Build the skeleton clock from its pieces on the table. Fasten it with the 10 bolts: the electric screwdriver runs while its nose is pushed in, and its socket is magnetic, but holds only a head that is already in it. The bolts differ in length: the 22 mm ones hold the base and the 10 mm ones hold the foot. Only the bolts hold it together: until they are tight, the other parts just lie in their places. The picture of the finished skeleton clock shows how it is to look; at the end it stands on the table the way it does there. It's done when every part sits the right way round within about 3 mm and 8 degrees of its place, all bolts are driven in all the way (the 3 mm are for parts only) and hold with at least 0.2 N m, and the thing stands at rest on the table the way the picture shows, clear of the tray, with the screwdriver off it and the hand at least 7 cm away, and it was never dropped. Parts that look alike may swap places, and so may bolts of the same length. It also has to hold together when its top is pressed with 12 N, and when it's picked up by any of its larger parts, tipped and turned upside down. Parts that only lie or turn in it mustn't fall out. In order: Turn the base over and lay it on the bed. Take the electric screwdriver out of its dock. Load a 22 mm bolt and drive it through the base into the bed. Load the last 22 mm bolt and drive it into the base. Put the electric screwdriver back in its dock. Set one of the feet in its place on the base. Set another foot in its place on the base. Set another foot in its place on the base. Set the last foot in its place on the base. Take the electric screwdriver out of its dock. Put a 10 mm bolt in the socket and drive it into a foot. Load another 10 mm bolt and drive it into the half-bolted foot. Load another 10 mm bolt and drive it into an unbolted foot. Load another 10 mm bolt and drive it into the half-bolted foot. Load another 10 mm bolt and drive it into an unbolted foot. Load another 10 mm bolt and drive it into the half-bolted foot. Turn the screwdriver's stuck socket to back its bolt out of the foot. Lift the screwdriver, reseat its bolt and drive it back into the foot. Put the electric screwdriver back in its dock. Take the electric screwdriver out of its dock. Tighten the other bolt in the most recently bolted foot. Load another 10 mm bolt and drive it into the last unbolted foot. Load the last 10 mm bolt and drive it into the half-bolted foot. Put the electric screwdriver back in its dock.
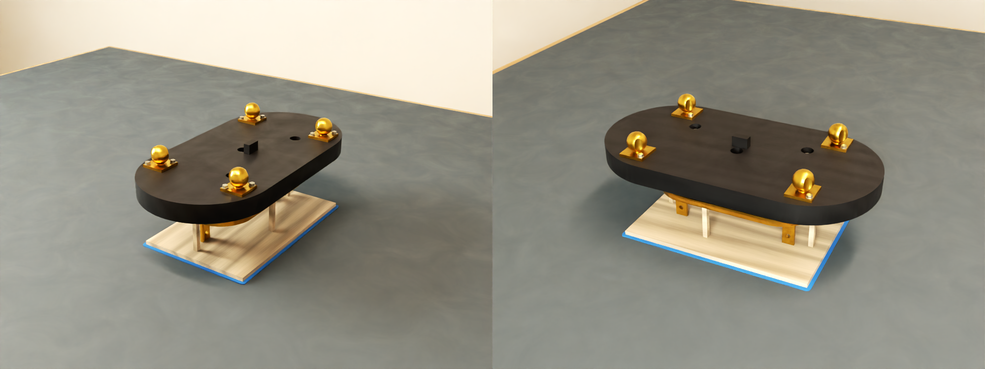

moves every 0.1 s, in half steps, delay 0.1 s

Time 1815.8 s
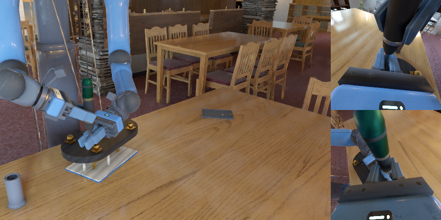C523 R450586453576552539545502411029e374570502 L444606446451527417414497551014e455572569

R493498495503498493500 L502500500504496497500
R490498498500500490500 L500500500501494496500
R494500501497500492500 L502500502500494498500
R503500506490500502500 L502498502497496505500
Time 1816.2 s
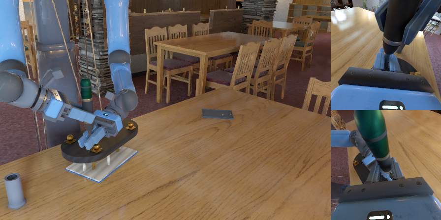C523 R450586452577550541545504411030e374569501 L444606445454530416412498547014e455572570

R505500505490500503500 L504498501499496506500
R498500500498500498500 L502500500502494502500
R493498497503498493500 L500502500504494497500
R494498499501498492500 L500502500502494498500
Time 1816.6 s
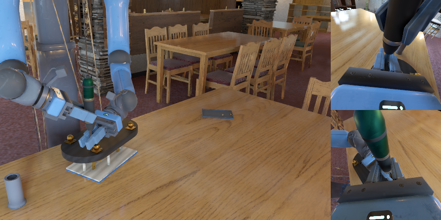C523 R450586452575552540545504411029e374570501 L444606445456529415411496545014e455572571

L500502502500494500500
R498500502497500496500
R500500502500500498500 L498502502502500502500
L498502502
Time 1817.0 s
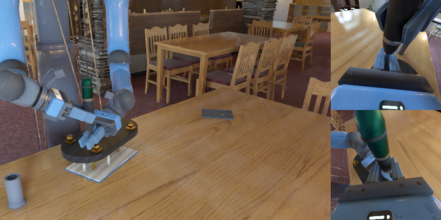C523 R450586452576552540545504411029e374569501 L445606445459529413409497542014e454573573

hold
R498498502498498498500 L498502502500500502500
hold
hold
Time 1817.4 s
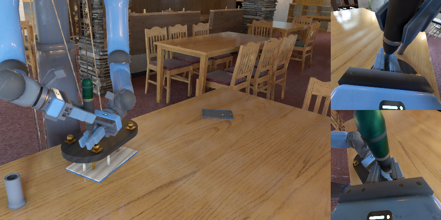C523 R450586452575552541545505411029e374569501 L445606445458529414409496542014e454573572

hold
hold
hold
hold
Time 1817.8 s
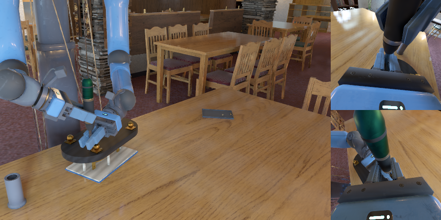C523 R450586452575552541545504411030e374569501 L445606445459529414409496542014e454573572

hold
hold
hold
hold
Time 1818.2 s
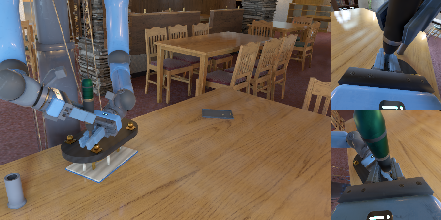C523 R450586452575552541545505411029e374569501 L445606445458529414409496542014e454573572

hold
hold
hold
hold
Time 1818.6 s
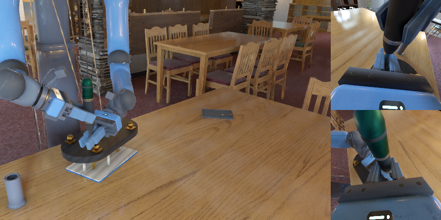C523 R450586452575552541545505411029e374569501 L445606445458529414410496542014e454573572

hold
R500500502499500496500
hold
hold
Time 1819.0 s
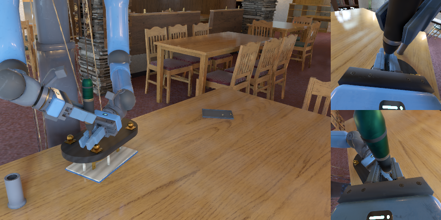C523 R450586452575552541546505411030e374569500 L445606445459529414409496542014e454573572

R498500502
hold
hold
hold
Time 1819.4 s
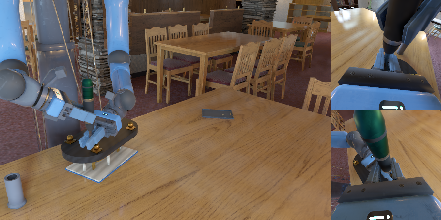C523 R450586452575552541545505411029e374569501 L445606445458529414410496542014e454573572

hold
R500500502500500498514
R500500502500500498507
hold
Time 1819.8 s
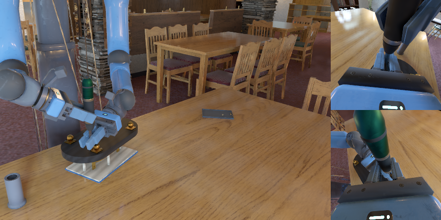C523 R450586452575552541545505411029e374569501 L445606445459529414409496542014e454573572

R498500502
hold
hold
hold
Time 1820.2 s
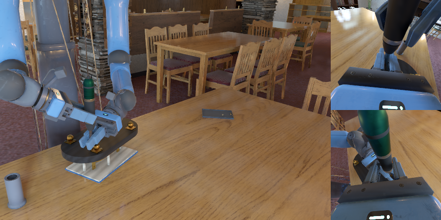C523 R450586452575552541545504411036e374569501 L445606445458529414409495542014e454573572

hold
R500500500500500498500
R500502500502500498500
R500506500503500495500
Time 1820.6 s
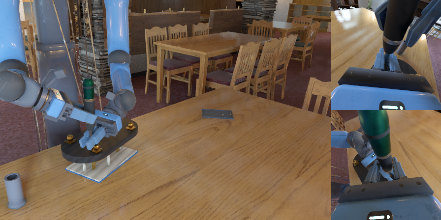C523 R450586452576551541545504411036e374569501 L445606445459529414409495542014e454573572

R500506500
R498504500501502496500
hold
hold
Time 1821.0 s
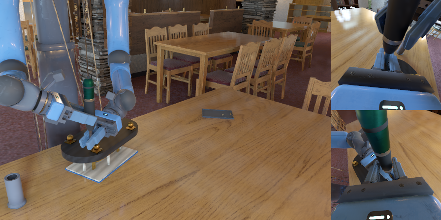C523 R450588452578548541545504411036e374570501 L445606445458529414409495542014e454573572

hold
R500500500500500500463
hold
hold
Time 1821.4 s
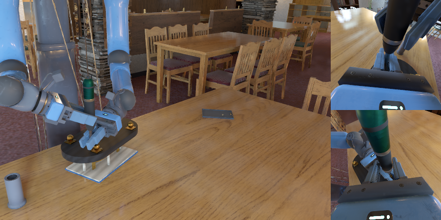C523 R450588452578548541545504411036e374570501 L445606445459529414409495542014e454573572

hold
hold
hold
hold
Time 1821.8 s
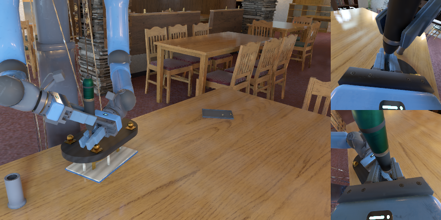C523 R450588452577548542545505411029e374569501 L445606445458529414409495542014e454573572

hold
hold
hold
hold
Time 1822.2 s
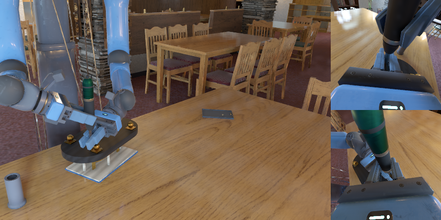C523 R450588452577548541545505411029e374570501 L445606445459529414409496542014e454573572

hold
hold
L498500500
hold
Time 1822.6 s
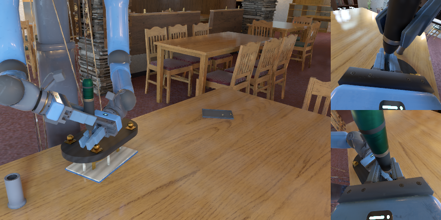C523 R450588452577549541545505411029e374569501 L445606445458529414410495542014e454573572

hold
hold
hold
hold
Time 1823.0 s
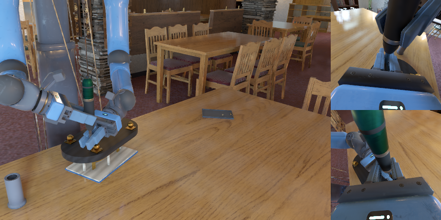C523 R450588452577549541544505411029e374570501 L445606445459529414409496542014e454573572

hold
hold
hold
hold
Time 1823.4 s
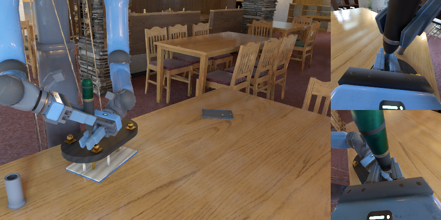C523 R450588452577549541545505411029e374569501 L445606445459529414409496542014e454573572

hold
hold
hold
R500500502499500496500
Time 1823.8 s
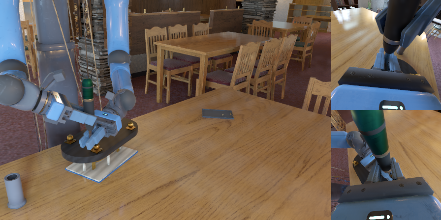C523 R450588452577549541545505411029e374569501 L445606445459529414409496542014e454573572

R500498502
hold
hold
hold
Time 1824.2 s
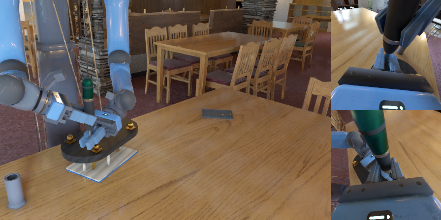C523 R450588452577549541545505411030e374569501 L445606445459529414409496542014e454573572

hold
hold
hold
L498500500500500500514
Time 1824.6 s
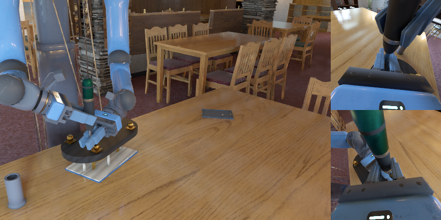C523 R450588452576550542545505411030e374569501 L445606445458529414409495542014e454573572

L498500500500500500505
L498500500500504500500
R500498502497500496500 L494500503500518500500
R498498502498500498500 L491500505500532500500
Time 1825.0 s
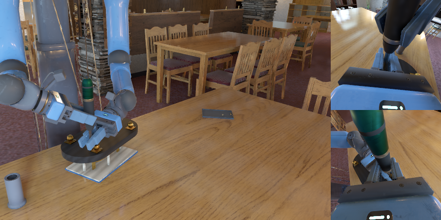C523 R450588452576550541545505411029e374569501 L444606445455529415411495545019e454572572

L491498505500538500500
R498496500 L493498507500538500500
R498496500498498498500 L493498507500538500500
R496494501498500498500 L491498507500538500500
